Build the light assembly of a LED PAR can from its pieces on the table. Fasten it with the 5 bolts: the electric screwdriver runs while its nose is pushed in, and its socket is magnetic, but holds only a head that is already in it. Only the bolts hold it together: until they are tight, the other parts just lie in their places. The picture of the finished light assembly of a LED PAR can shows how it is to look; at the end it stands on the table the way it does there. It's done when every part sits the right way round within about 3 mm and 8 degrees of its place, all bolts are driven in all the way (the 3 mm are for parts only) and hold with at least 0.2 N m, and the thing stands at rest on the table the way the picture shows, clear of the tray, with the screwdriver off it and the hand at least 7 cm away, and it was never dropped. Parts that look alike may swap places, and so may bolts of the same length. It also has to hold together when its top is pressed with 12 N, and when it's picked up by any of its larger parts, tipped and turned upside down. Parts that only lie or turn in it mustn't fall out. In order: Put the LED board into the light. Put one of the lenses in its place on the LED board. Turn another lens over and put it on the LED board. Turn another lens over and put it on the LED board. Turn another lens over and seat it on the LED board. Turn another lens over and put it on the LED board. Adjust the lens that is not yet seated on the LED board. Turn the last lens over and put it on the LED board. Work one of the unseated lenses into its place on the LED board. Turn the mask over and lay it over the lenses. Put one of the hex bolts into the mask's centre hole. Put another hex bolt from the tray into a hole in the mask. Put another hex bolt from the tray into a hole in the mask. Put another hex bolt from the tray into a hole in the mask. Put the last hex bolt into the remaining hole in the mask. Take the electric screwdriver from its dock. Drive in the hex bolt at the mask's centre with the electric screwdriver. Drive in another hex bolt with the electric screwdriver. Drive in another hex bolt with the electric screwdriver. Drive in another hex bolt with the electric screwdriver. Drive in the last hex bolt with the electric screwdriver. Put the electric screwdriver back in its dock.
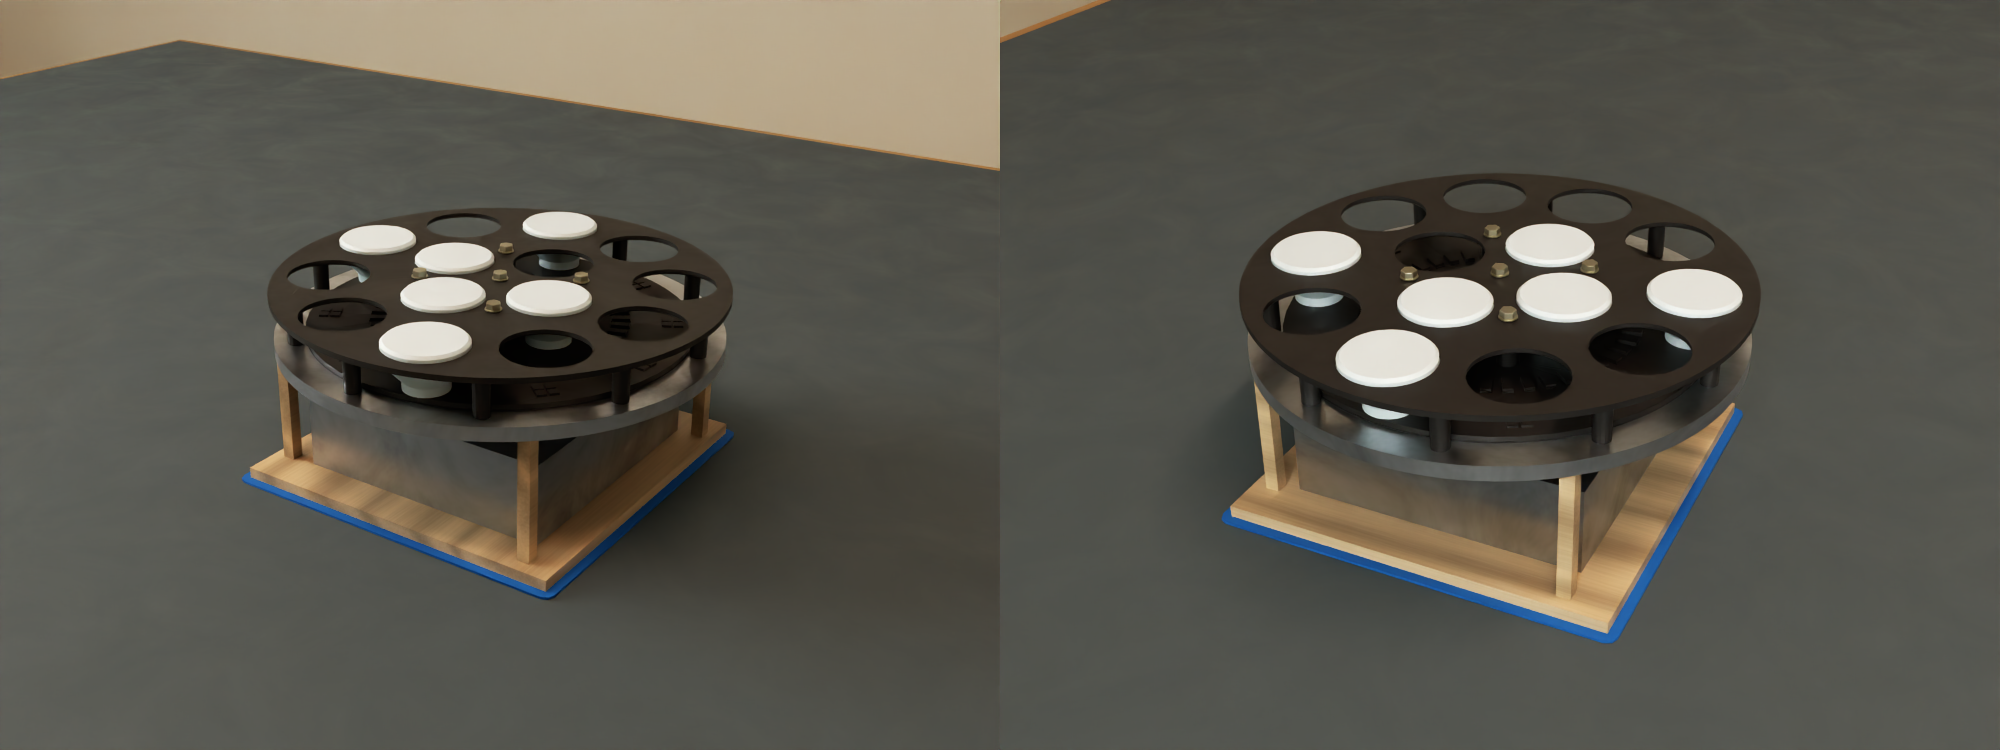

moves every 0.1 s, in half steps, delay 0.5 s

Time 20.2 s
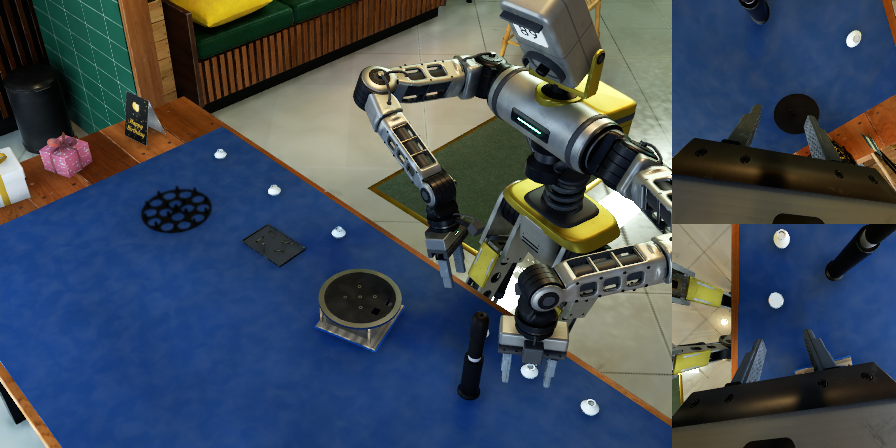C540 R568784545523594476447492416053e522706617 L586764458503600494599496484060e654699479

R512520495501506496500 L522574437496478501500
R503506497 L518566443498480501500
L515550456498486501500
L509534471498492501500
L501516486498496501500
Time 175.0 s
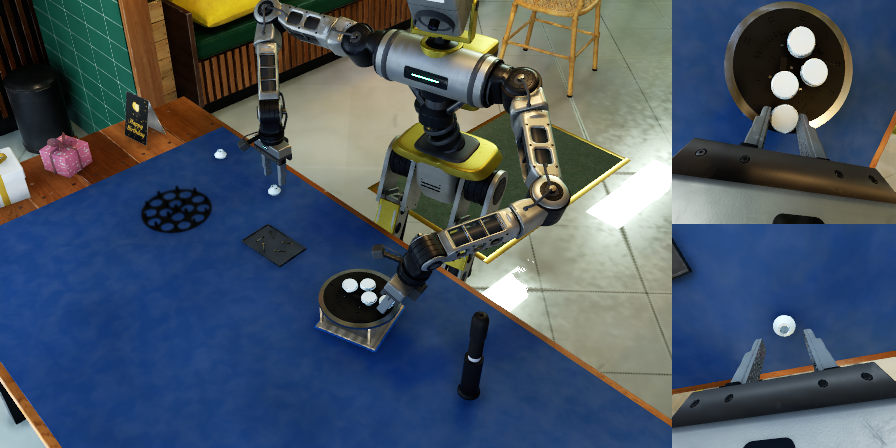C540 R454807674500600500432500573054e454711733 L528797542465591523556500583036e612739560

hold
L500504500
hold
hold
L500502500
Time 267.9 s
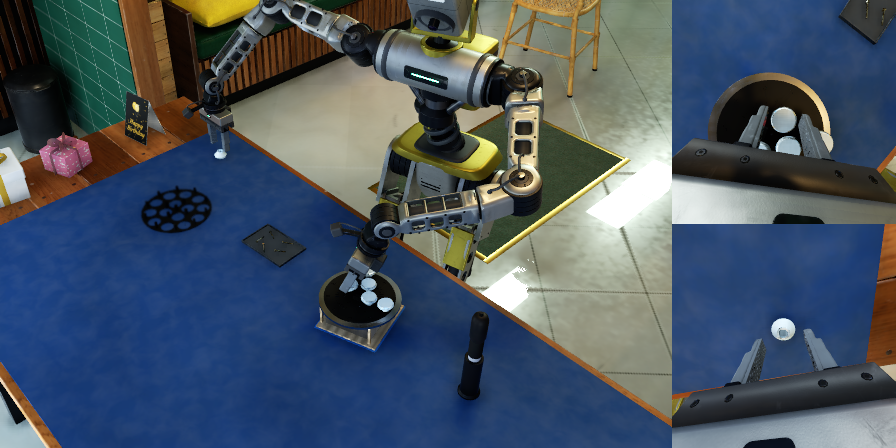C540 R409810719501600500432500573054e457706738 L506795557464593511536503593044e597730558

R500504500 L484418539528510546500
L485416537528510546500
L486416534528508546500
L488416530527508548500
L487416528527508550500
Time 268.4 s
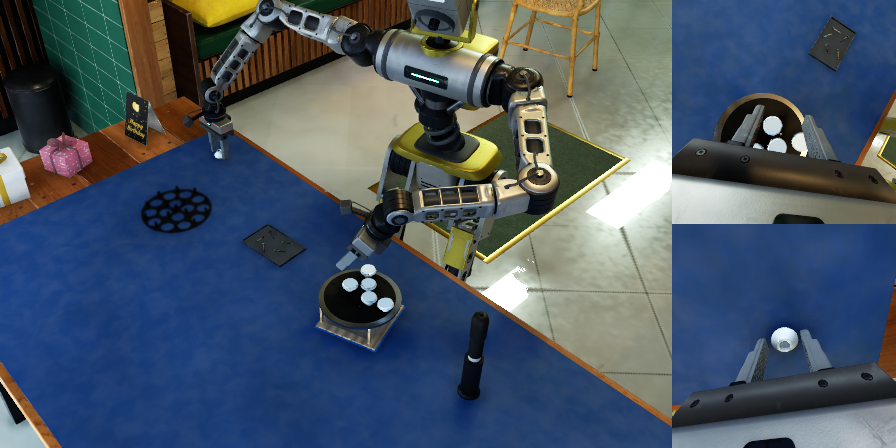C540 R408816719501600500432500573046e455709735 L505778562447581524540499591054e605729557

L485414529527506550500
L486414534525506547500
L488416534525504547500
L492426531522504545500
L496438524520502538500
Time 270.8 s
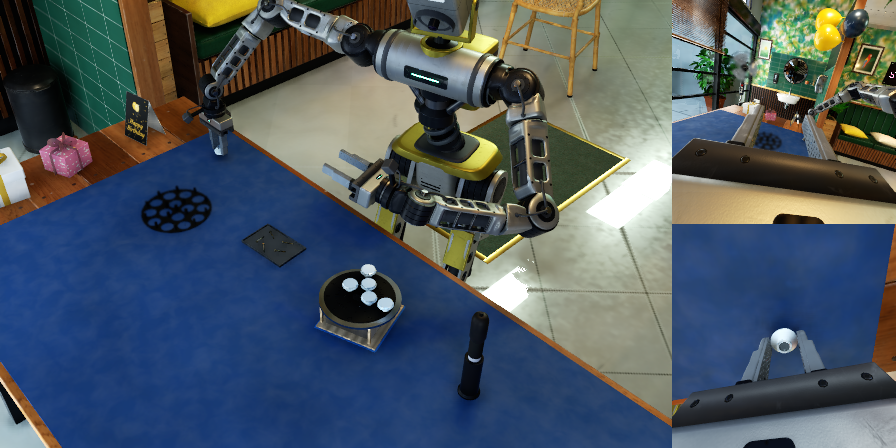C540 R409812719501600500431500573036e457707737 L498727582418482554555500584054e610757570

R559454410480496470500
R561454412480496470500
R561456410479496470500
R561454410478496472500
R559452410478496472500
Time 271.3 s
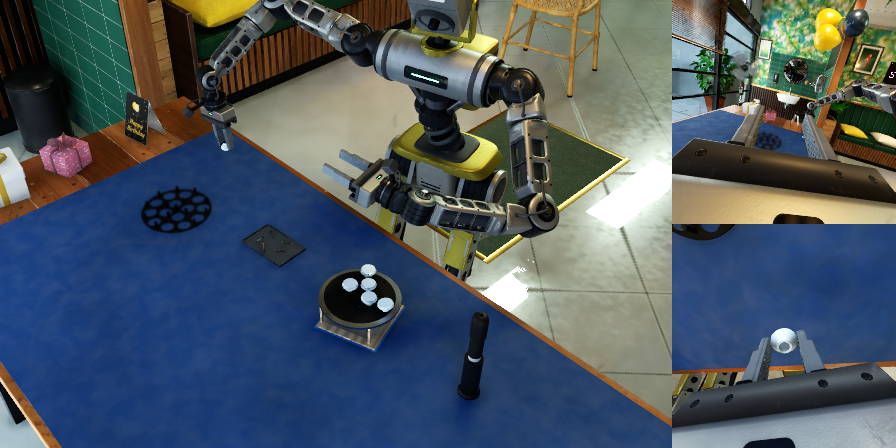C540 R418800704516598490431519570036e459703739 L498727582418482554555500584054e610757570

R557450411478496472500
R556448413478496472500
R556446415478498472500
R556446415478498472500
R552448412478498474500
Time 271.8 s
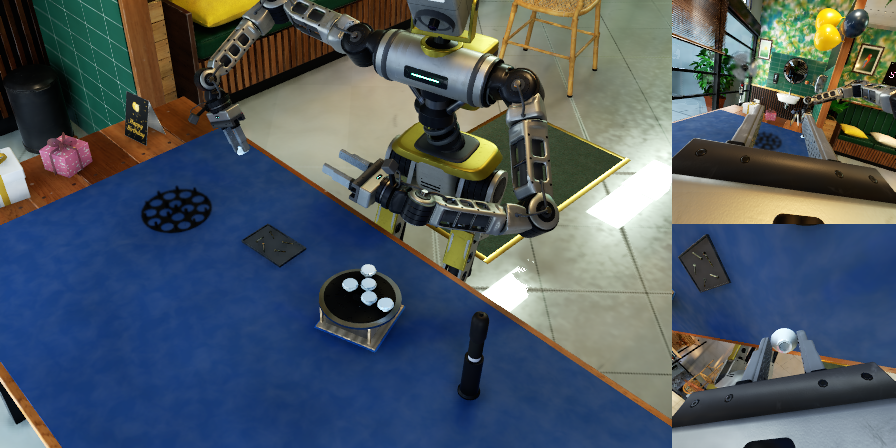C540 R434787680541587473438548561036e457705738 L498727582418482554555500584054e610757570

R552450408478498474500
R554450406476498473500
R559448410476498471500
R561446410478498472500
R556444413478498474500e480524454
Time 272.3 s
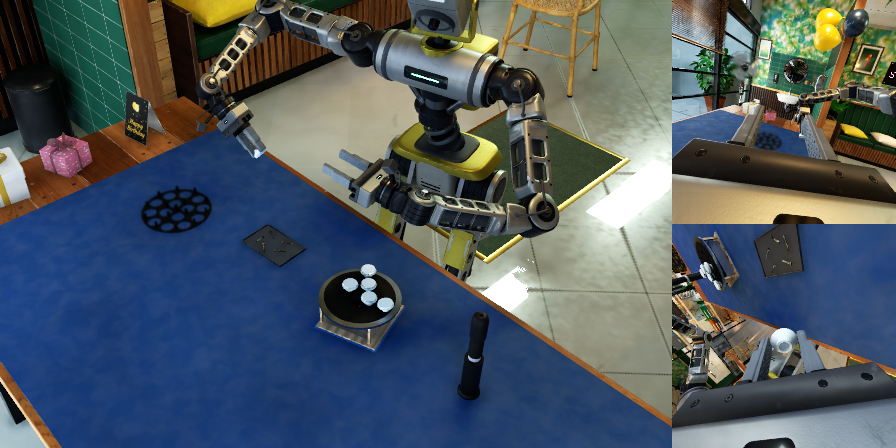C540 R449773657562567459452573548036e454710734 L498727582418482554555500584054e610757570

R550444413478500474500
R546444412478500474500
R549446411476500473500e482534438
R551446411476500473500
R554446414478500474500
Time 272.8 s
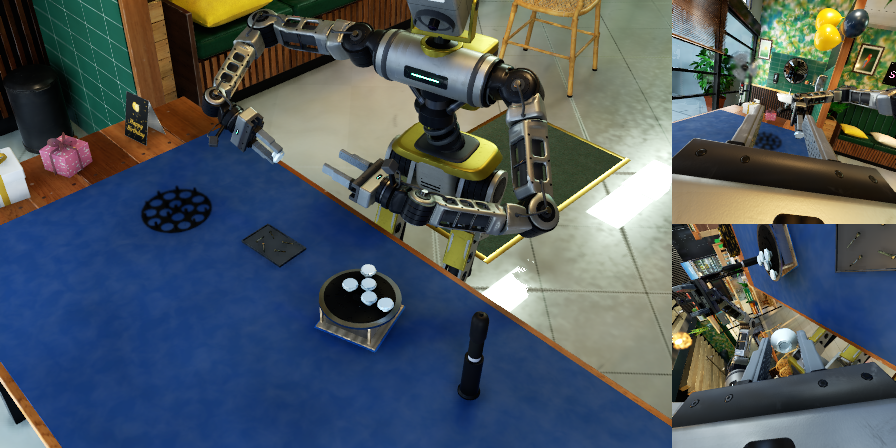C540 R464760632577540450472591529036e448717724 L498727582418482554555500584054e610757570

R553446416478500474500
R550448422478502474500
R544456429479502476500
R535464441482502479500
R525476459489502487500
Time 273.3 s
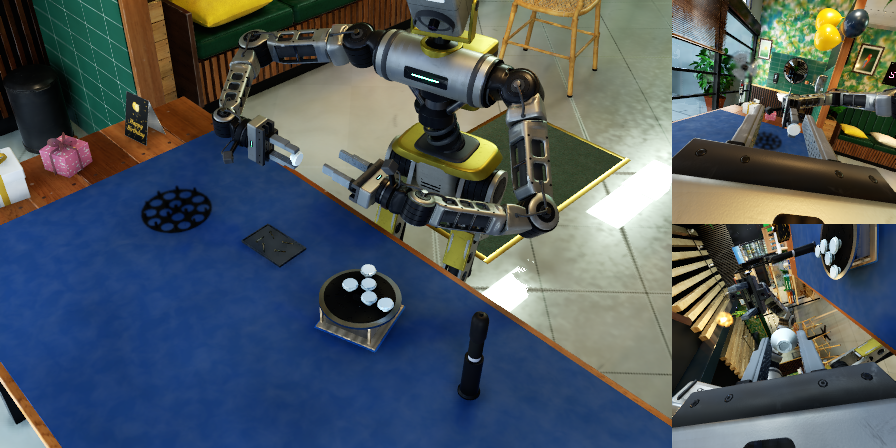C540 R478745609583509446495599509036e444725708 L498727582418482554555500584054e610757570

R513486479494502492500
R506492493
R500498498
hold
hold
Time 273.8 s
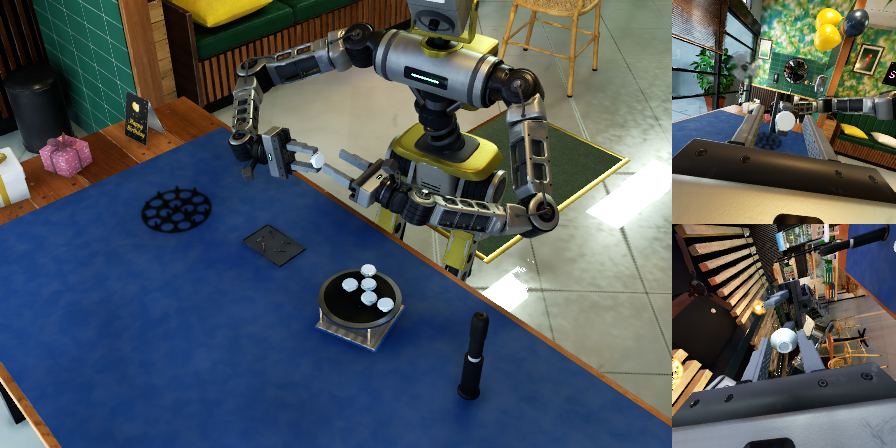C540 R490732589582480446517598489036e444736690 L498727582418482554555500584054e610757570

hold
hold
hold
hold
hold
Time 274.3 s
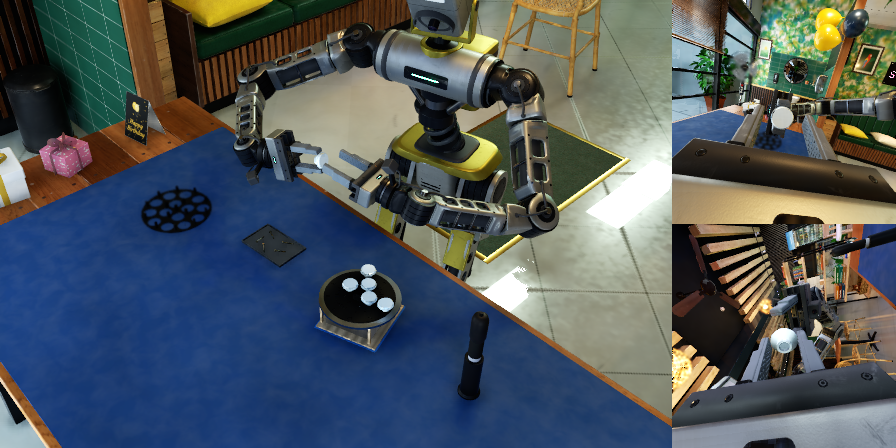C540 R492730586581476446520597487036e445738687 L498727582418482554555500584054e610757570

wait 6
L498502501
L493502504
L485506511500500500492
L478508515
L475510519e481500502
L477510517
L483508512
L490506508
L495504505
hold
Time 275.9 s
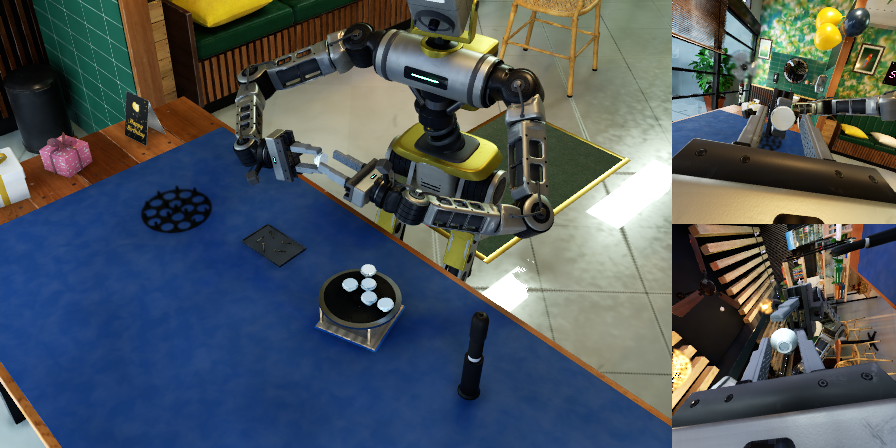C540 R492730586581476446520597487036e445738687 L494728585418482554555500584046e608758570

hold
L500500500500500500487
hold
hold
hold
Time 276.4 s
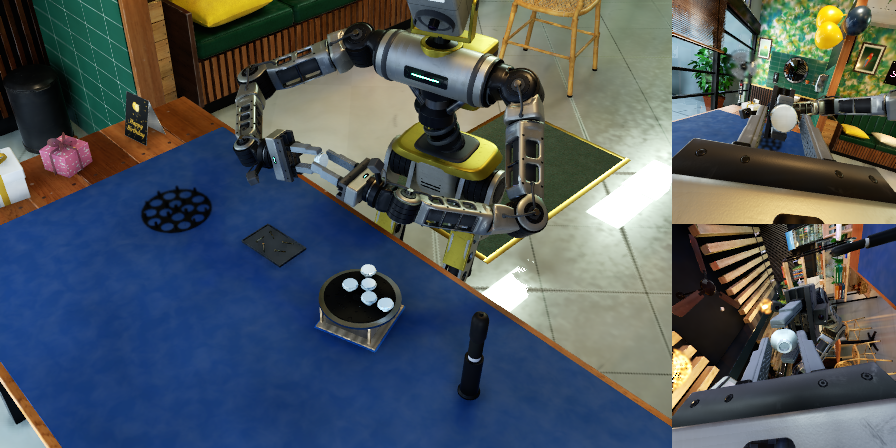C540 R492730586581476446520597487036e445738687 L491730587418482554555500584046e605758571

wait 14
R500500500500500500514
hold
hold
hold
hold
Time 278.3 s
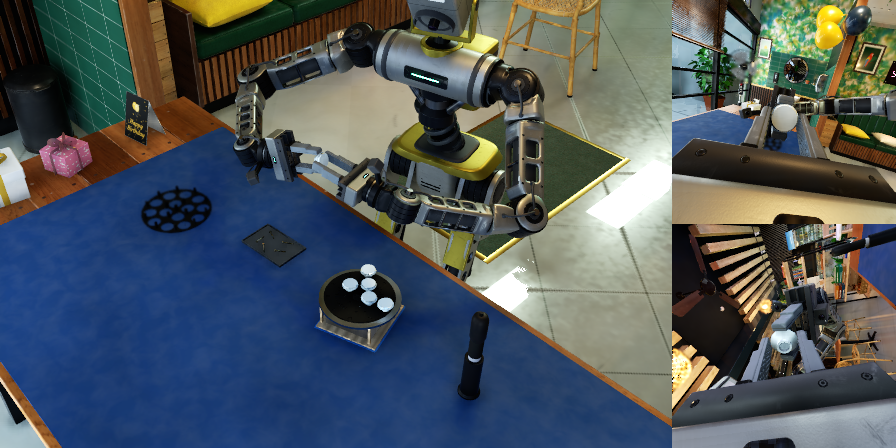C540 R492730586581476446520597487036e445738687 L491730587418482554555500584036e605758571

R497502503 L505498497
R492502506 L510496494
R485504511 L516496492
R480508516 L519496488
R470512521503500503500 L522502479497500495500
R460520529506500508500 L521512472493500488500
R448532535513500515500 L515530463484500480500
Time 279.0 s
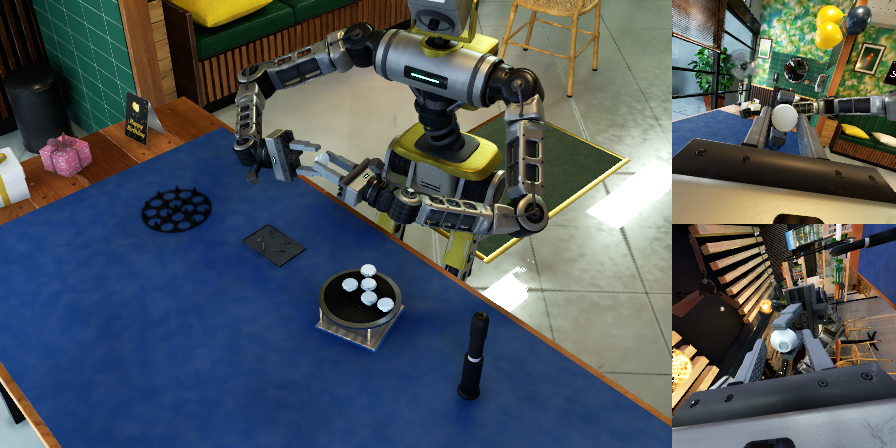C540 R492730586581476446520597487050e445738688 L491730587418482554555501584036e605758571

R439548541519498523500 L510550457479502470500
R429558544526498529500 L511566447473502460500
R426566548529500532473 L513574439470500454500
R424566549529500534500 L513576437468500453500
R422566551529500534500 L511578439466500453500
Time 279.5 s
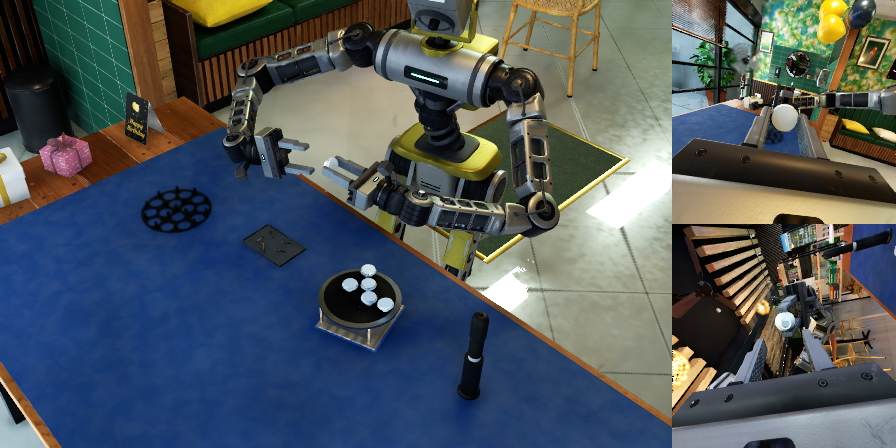C540 R484734592582481446516598490050e444736692 L497731582417489555555500584036e610755569

R418566550529502534500 L511578437466500453500
R417566552530502536500e498474510 L514578435466502453500
R418564556530502536500 L517576432466502453500
R418564556529502534500 L515574432468502453500
R419568554529502534500 L512572435470500456500
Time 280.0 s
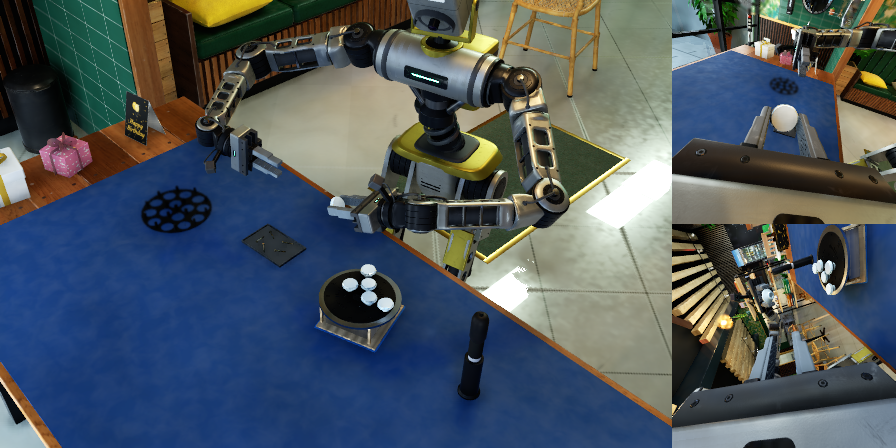C540 R464750605582517446489598514023e443728701 L500749567422534552556501583036e611741561

R418566550530502536500 L508568440471502458500
R417564552528504536500 L511560447477502468500
R417562554528504536500 L511554455485500478500
R415560553528504536500 L509550463490500489500
R415560551528504536500 L506546475
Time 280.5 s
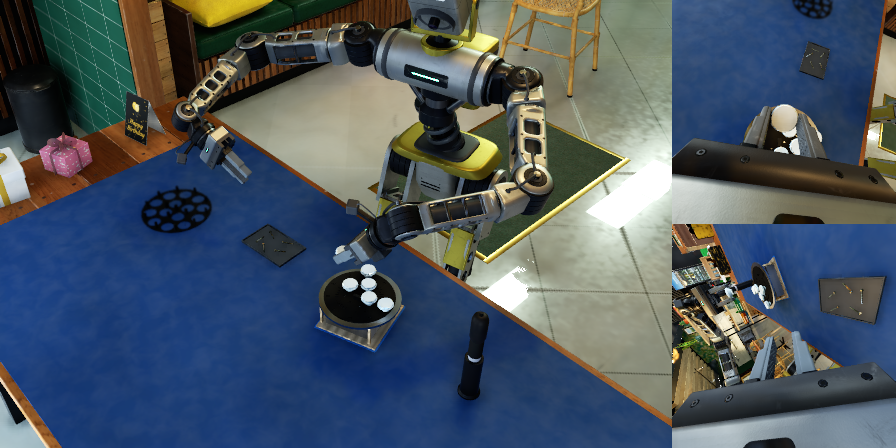C540 R442768619569555454460583540023e442723704 L504770549447576537558501582036e601729558

R415558551528506538500 L504544484
R413556553526506537500 L502540492500500500500
R411554552526504537500 L499536498
R413552551526504535500 L499534498
R423544547523504532500 L500530498
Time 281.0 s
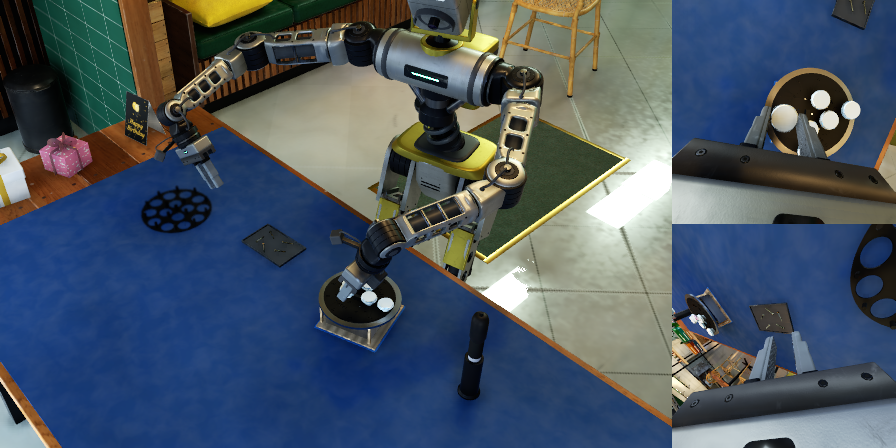C540 R420784634545584471440553560023e442722702 L506785536466591524559501581036e587727560

R437538540518504529500 L502522499
R455528526513504522500 L502514500
R471518516509502513500 L500508502
L500504500
R498504501500500502500
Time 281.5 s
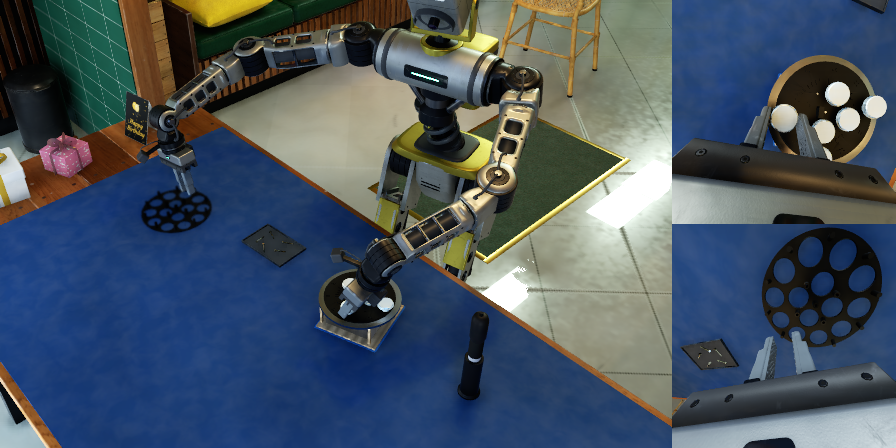C540 R397798648514599492431515571023e442723697 L507795535466591524559500581036e584731562

hold
hold
hold
hold
hold
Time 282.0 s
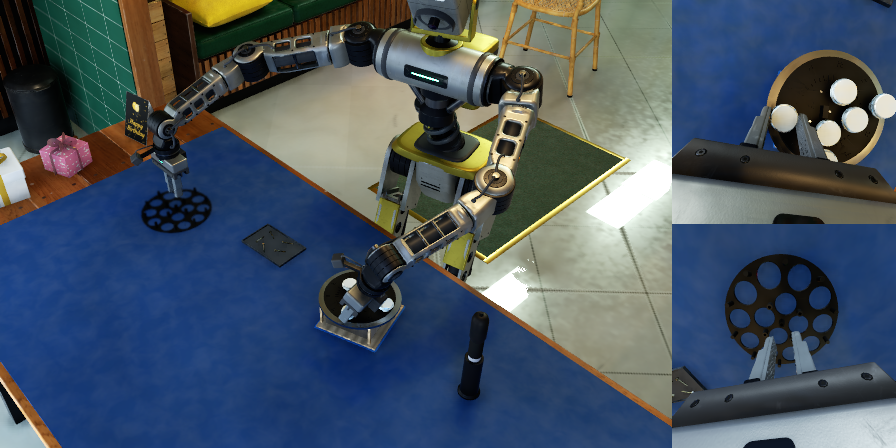C540 R388804653501600501431500573023e442725694 L507798535466591524559501581036e583733563

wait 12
L502502499
hold
L502504499
hold
L500504500
hold
L500504500
L500504500
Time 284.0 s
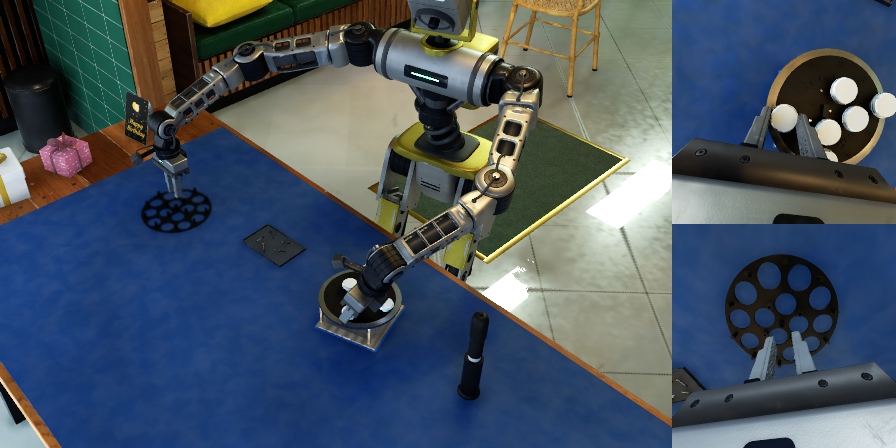C540 R388804653500600500432500573023e442725694 L507798534466591524559501581036e583733563

L500506500
L500500500
hold
hold
hold
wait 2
